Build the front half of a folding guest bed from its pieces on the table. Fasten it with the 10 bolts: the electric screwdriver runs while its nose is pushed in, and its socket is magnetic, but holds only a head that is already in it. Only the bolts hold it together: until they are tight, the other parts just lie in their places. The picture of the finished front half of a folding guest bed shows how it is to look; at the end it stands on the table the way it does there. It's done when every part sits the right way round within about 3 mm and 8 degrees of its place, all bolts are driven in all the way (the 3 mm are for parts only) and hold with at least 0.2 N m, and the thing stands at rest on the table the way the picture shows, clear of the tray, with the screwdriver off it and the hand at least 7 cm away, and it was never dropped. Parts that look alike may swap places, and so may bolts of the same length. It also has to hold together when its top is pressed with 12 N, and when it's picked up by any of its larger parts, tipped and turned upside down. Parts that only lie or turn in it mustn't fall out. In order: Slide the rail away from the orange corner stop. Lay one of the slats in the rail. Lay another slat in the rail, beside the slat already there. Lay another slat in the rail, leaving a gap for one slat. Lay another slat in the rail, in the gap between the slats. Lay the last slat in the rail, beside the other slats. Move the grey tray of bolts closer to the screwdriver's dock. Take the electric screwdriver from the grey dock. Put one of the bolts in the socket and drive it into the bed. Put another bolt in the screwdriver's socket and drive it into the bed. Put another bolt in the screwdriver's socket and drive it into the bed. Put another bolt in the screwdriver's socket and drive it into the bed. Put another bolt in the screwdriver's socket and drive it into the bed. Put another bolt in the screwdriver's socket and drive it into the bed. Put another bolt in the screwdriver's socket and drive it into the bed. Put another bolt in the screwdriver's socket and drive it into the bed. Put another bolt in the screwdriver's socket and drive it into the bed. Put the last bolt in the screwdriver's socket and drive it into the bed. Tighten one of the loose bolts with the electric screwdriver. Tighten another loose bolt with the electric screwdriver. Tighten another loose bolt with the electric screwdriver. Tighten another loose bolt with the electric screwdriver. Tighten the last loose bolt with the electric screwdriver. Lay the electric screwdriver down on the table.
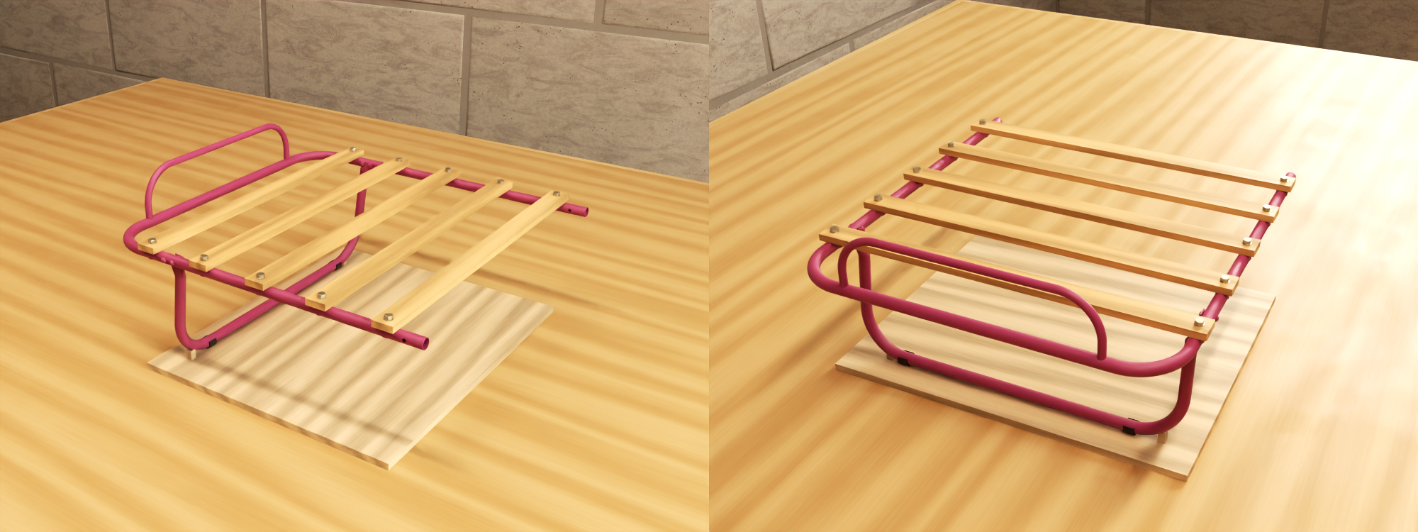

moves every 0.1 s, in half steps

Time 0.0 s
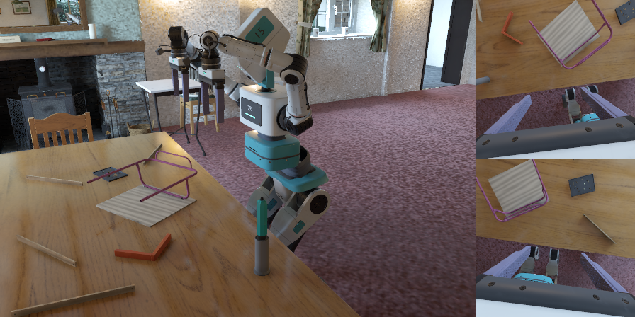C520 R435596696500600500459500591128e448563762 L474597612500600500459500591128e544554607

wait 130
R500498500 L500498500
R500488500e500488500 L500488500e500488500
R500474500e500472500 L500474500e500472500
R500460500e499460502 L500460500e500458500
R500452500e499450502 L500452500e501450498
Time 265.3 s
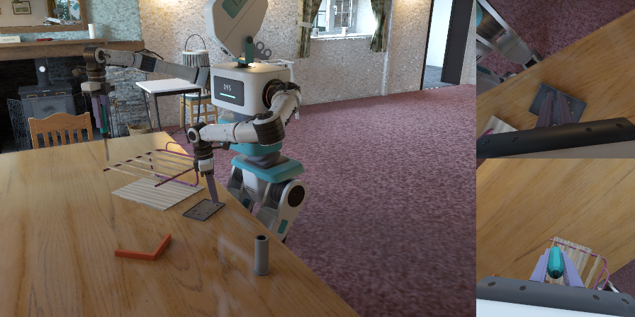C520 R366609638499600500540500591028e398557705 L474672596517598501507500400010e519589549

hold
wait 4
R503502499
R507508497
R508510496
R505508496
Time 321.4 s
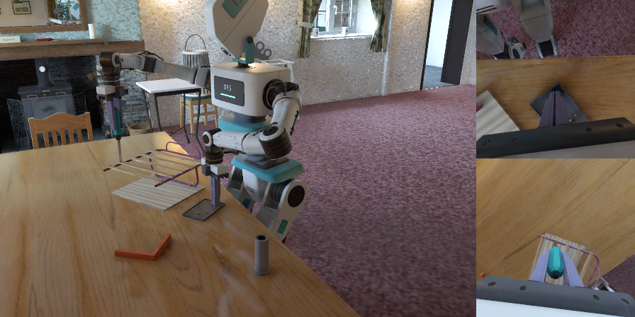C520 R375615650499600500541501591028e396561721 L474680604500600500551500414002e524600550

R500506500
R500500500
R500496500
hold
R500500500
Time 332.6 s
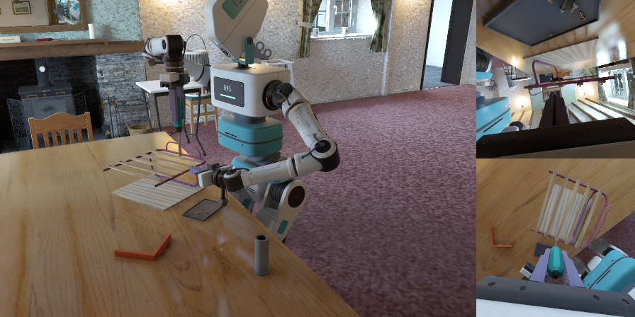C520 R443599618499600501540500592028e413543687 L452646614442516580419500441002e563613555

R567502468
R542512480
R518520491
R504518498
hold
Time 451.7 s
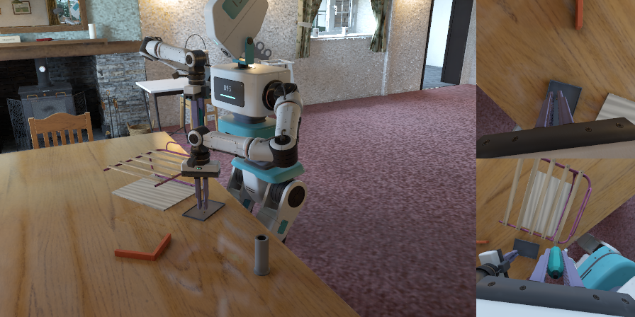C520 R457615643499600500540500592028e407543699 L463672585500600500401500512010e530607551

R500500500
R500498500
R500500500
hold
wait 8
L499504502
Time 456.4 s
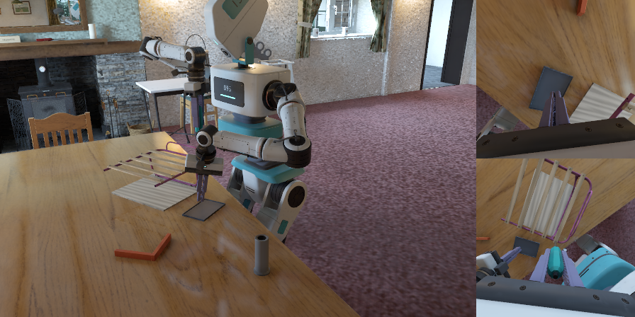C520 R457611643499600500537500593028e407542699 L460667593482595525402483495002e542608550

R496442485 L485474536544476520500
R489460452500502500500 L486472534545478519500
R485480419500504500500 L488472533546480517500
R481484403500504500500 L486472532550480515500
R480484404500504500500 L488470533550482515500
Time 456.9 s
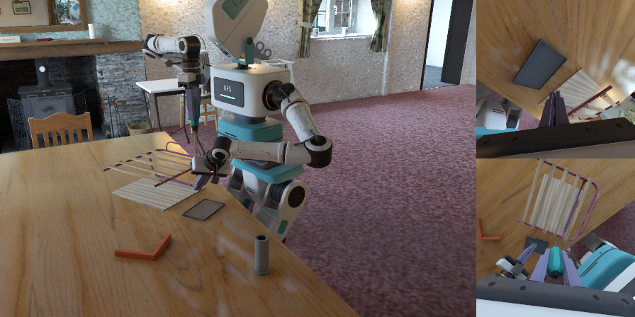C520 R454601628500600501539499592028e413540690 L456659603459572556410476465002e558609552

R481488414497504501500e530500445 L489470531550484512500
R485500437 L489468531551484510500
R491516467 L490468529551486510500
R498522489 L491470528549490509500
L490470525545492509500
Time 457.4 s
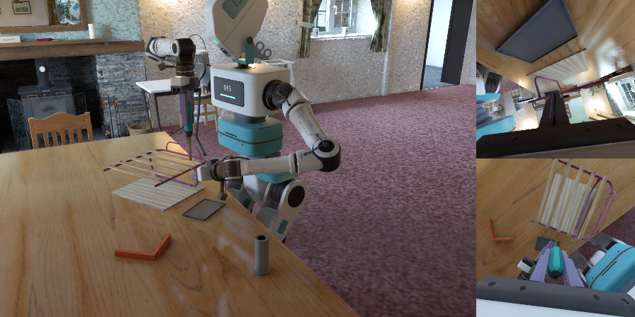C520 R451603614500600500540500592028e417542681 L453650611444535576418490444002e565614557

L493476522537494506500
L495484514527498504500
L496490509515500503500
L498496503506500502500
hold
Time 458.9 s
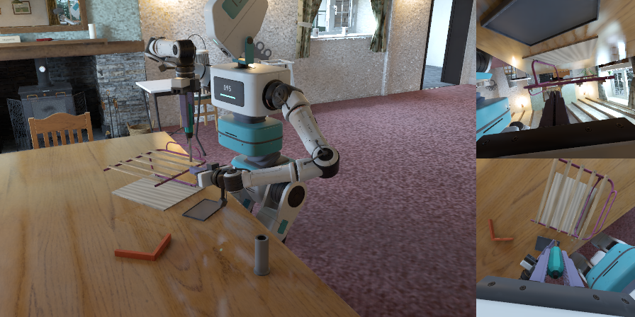C520 R451604614500600500540501592028e417542681 L452646614442516580419500441002e565621560

R506516499
R504512498
R501508498 L500498500
R500504500
R500502500
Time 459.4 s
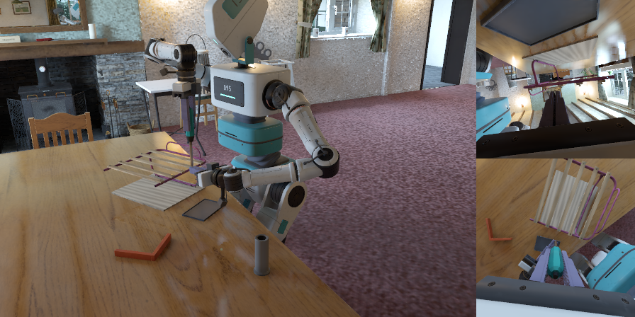C520 R452607613500600500540500592028e416543680 L452646614442516580419500441002e565620560

R500502500
hold
R500500500
R500504500
R500506500
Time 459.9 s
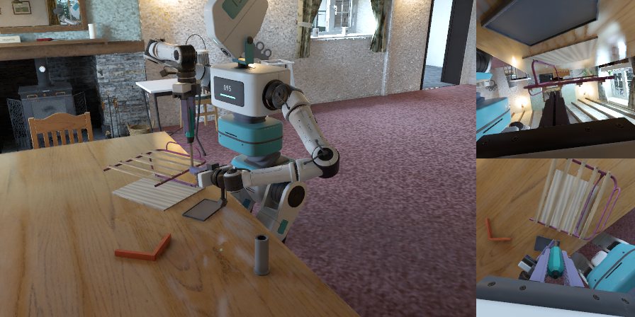C520 R452608613500600500540500592028e416544680 L452646614441516579419500441002e565620560

R500508500
R500512500
R500514500 L500496500502500501500
R500514500
hold
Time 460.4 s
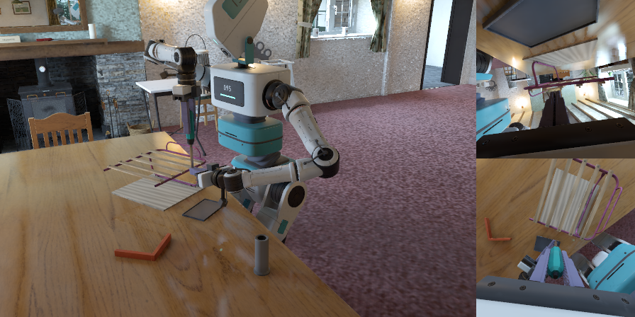C520 R452610613500600500540500592028e416545680 L452647614442517579419500441002e565620560

hold
R499504502
R499496502 L499494502
R499496502
hold
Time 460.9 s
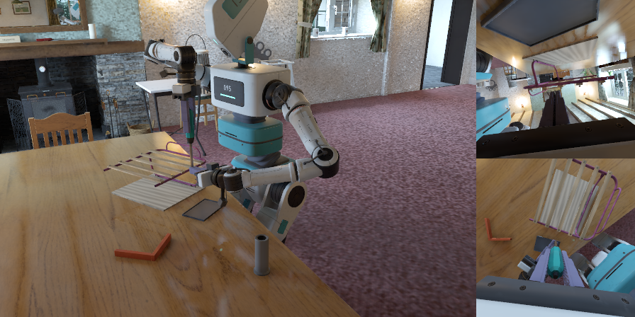C520 R452608614500600500540500592028e416544680 L451646614441516580419500441002e565620560

hold
hold
hold
R500502500
L500498500502500501514
L500498500502500501510
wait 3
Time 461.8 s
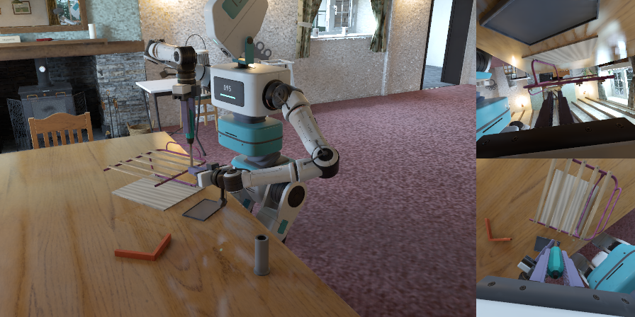C520 R452609614500600500540500592028e416544680 L451646614441515580419500441012e565621560

R501488503 L508500491
R499472504 L519498479498500499500
R485468522 L527496467487502501500
R462478549 L529492461472504505500
R443490570e459496574 L527488460458508508500
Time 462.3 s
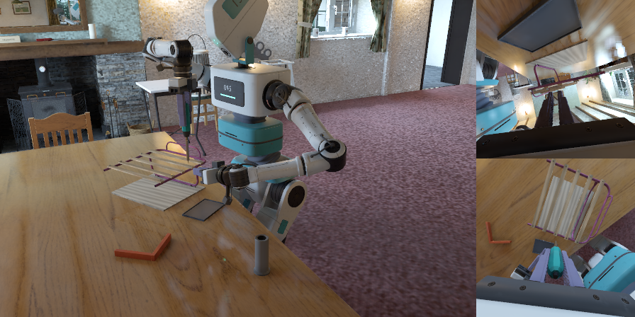C520 R446604621500600499540501592028e413543686 L457644606442525578418489443012e570614558

R437498578 L526488462451512508500
R439498582 L526488462448514508500
R437498585 L525486464448518508500
R436500587 L525484464449522507500
R436504584e480520593 L523484462451522505500
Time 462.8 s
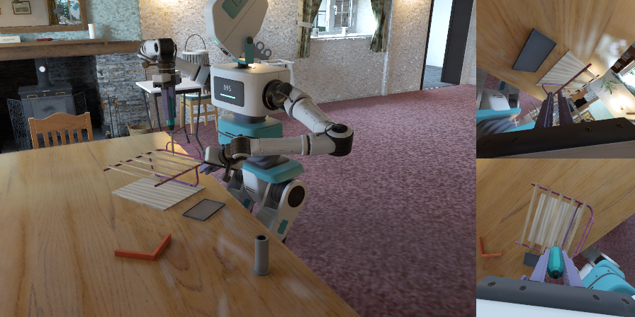C520 R429604644500600499540501592028e402546712 L464640596451557566413460470012e573601554

R437502583 L525484464452524504500
R438496581 L526484462452528504500
R437496583 L524484461453530502500
R438500584e504528587 L524484461455532499500e472490488
R437502585 L527484460455534496500
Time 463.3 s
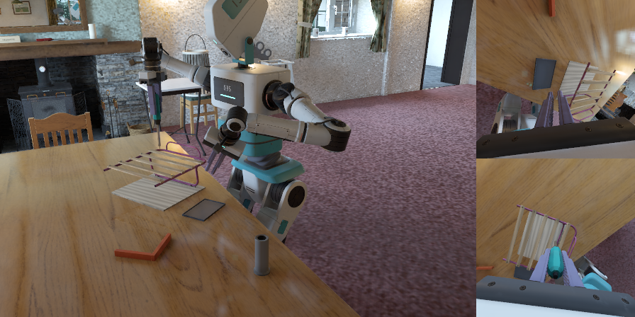C520 R411604667500600499540501592028e400554738 L471636585466582546412455515012e569596552

R437500585 L530484460456536494500
R443502577 L530482460460536492500
R452504564 L527480460461538490500
R466512542 L527482460462540489500
R483522518e507508519 L528482459464540485500
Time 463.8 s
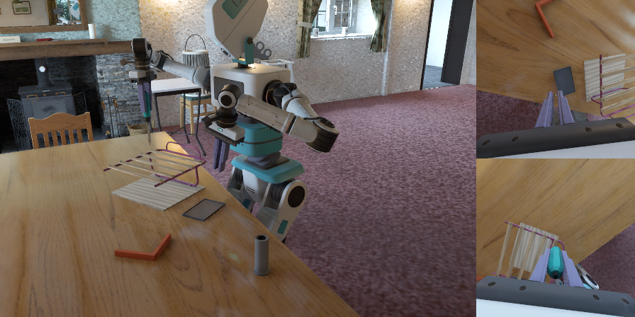C520 R398607684500600499540501592028e404564756 L479631574485597519423477560012e558595548

R497520505 L527480460467538485500e463476490
R500508500 L524482465472534484500e473464489
L517484475480526487500e480468494
L511488483487518491500
L507496493492510494500
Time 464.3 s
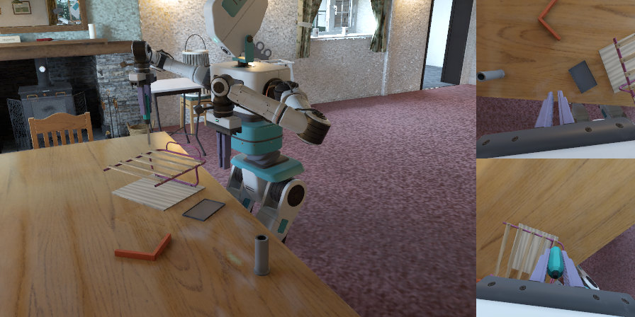C520 R398609685500600500540501592028e404563757 L484627566499600501440499580012e551588547

L504500498
hold
hold
L500500500
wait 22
R503500499
R507508497
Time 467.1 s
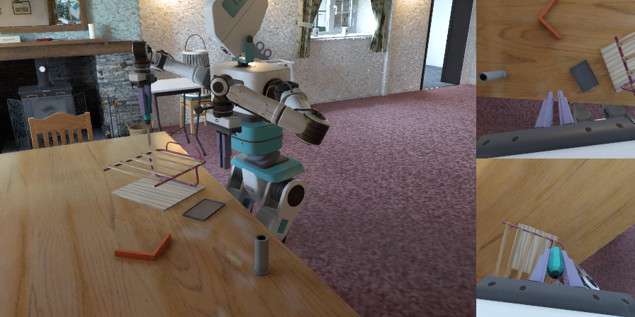C520 R399610684500600499540501592028e404563757 L484626566500600500440500580012e551588546

R508512498
R504510501
R500504500
R500502500
hold
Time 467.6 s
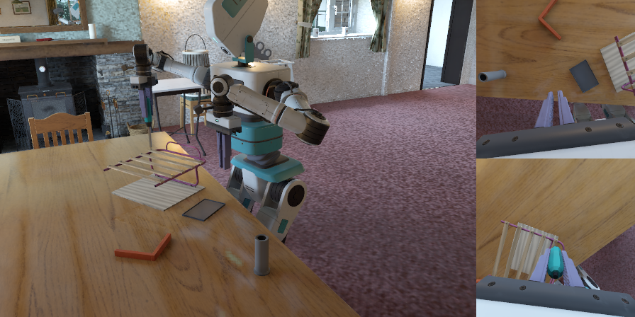C520 R400612684500600500540500592028e404564757 L484626566500600500440500580012e551588546

R500500500
R500502500
R500504500
R501504498
hold
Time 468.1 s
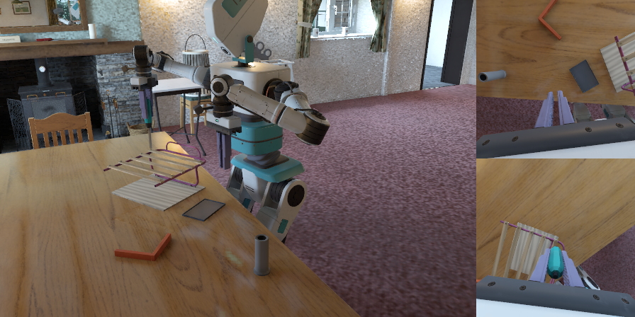C520 R400613684500600500540501592028e404564758 L484626566500600500440500580012e551588546

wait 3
R500500500
R500504500
R499508502
R496504499
R496502499
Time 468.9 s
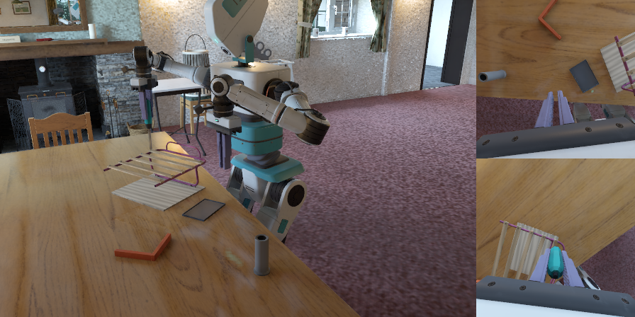C520 R399614684500600499540501592028e404565758 L484626566500600500440500580012e551588546

R501502498
R507502500
R507502504
R502502508
R495502504
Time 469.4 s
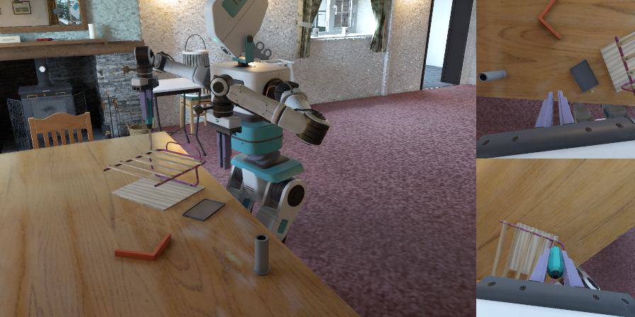C520 R400614685499600499540501592028e405565758 L484626566500600500440500580012e551589546

R493500500
R498500496
R503498495
R506498499
R504498505500500500500
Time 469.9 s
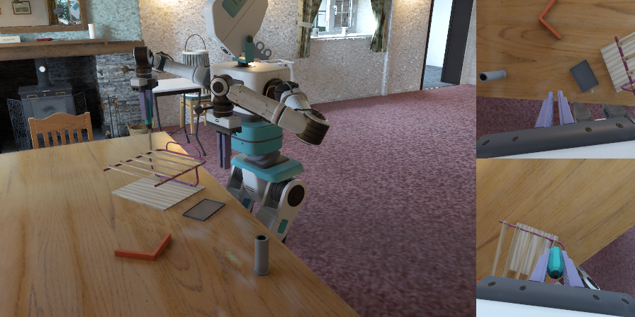C520 R400614684499600500540500592028e404565757 L484626566500600500440500580012e551588546

R499498504
R494500501
R495500497
R501500496
R504500498
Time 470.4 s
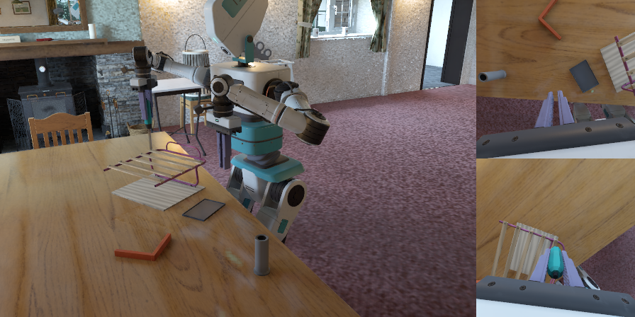C520 R399614684500600500540500591028e404565757 L484626566500600500440500580012e551588546

R506500502
R503500502
R499500502
hold
hold
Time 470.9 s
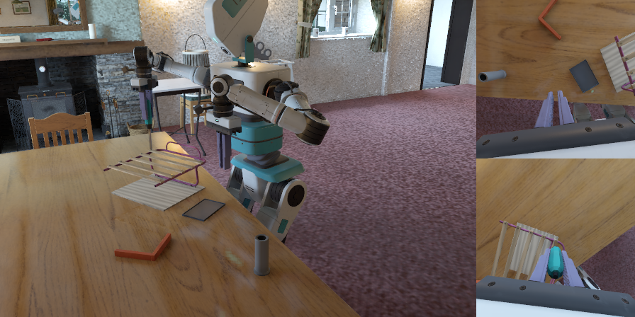C520 R400614684500600500540500591028e404565758 L484626566500600500440500580012e551588546

hold
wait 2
R500504500
R500508500
R500510500
hold
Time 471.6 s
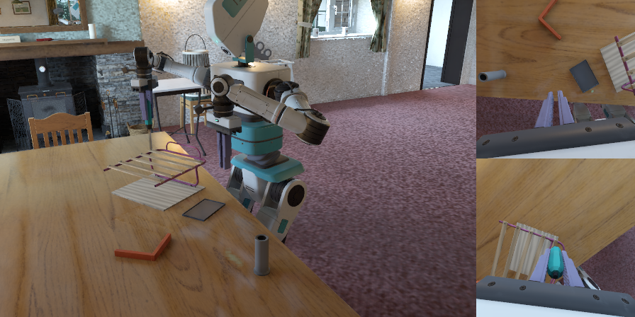C520 R400615684500600500540500591028e404565758 L484626566500600500440500580012e551588546

R499508502
hold
hold
R502508501
hold
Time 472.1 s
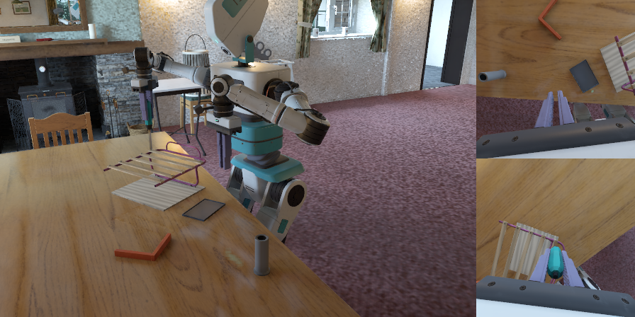C520 R400615684499600500540501592028e404566758 L484626566500600500440500580012e551588546

hold
hold
hold
R500504500
R502498501
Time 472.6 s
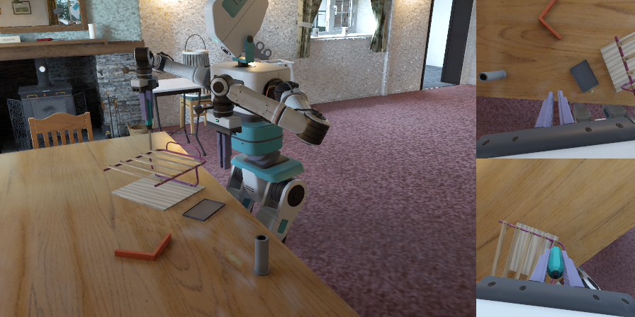C520 R400615684499600500540501592028e404566758 L484626566500600500440500580012e551588546

R502496501
hold
hold
hold
hold
hold
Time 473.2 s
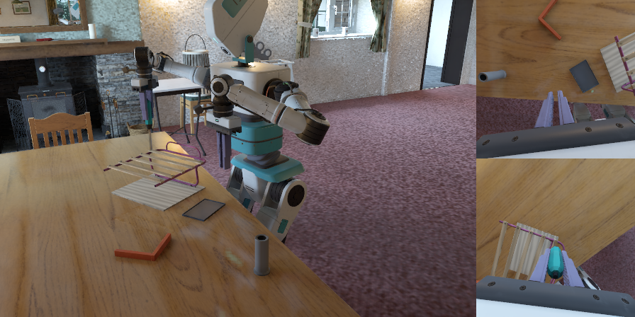C520 R400615684499600500540501591028e404565758 L484626566500600500440500580012e551588546

R500506500
R500512500
R500514500
R499512502
hold
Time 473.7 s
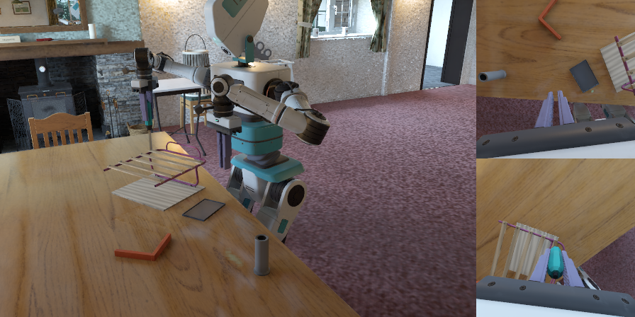C520 R400616684499600500540501592028e404566758 L484626566500600500440500580012e551588546

R500510500
hold
hold
hold
hold
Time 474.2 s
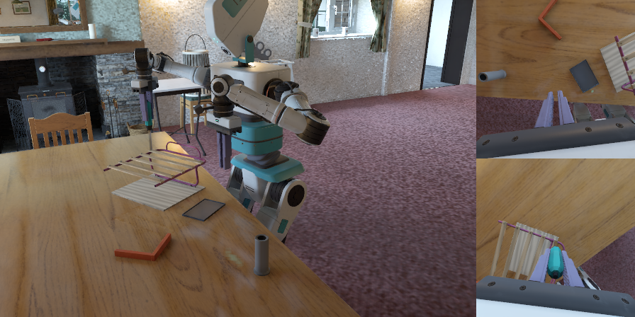C520 R400616684499600500540500592028e404566758 L484626566500600500440500580012e551588546

hold
R499510502
hold
hold
hold
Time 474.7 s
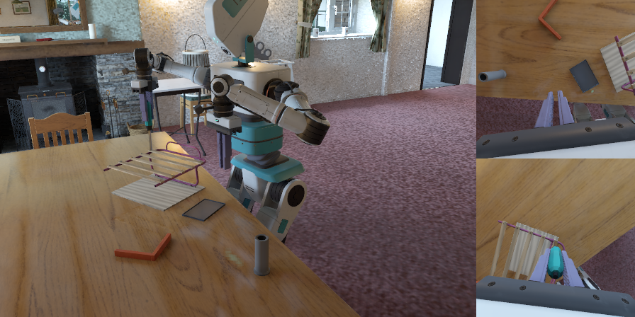C520 R400616684500600500540501592028e404566758 L484626566500600500440500580012e551588546

hold
R500510500
hold
hold
R501510503
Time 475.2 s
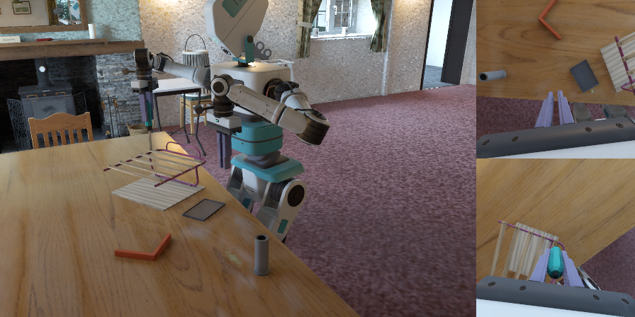C520 R400616684499600500540500592028e404566758 L484626566500600500440500580012e551588546

hold
R500510500
R500510500
hold
hold
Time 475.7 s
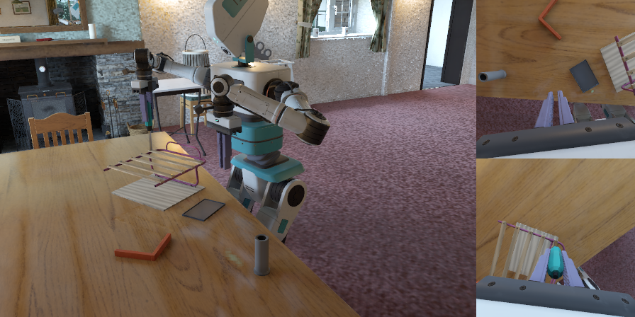C520 R400616684499600500540501592028e404566758 L484626566500600500440500580012e551588546

hold
hold
hold
hold
hold
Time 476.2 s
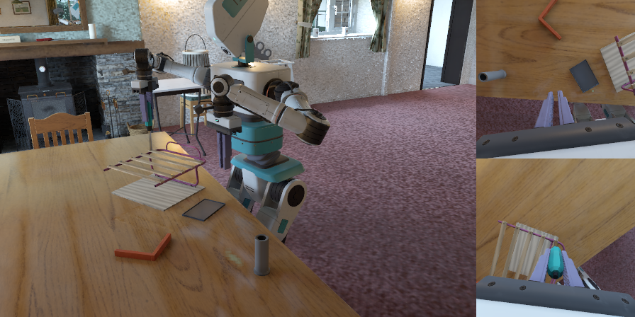C520 R400616684499600500540501592028e404566758 L485626566500600500440500580012e551588546

hold
hold
hold
hold
hold
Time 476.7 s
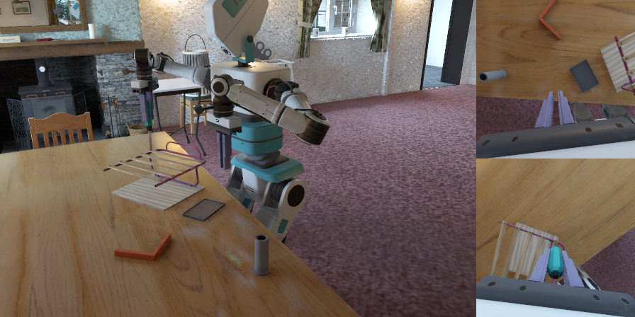C520 R400616684499600500540501592028e404566758 L485626566500600500440500580012e551588546

hold
hold
hold
hold
hold
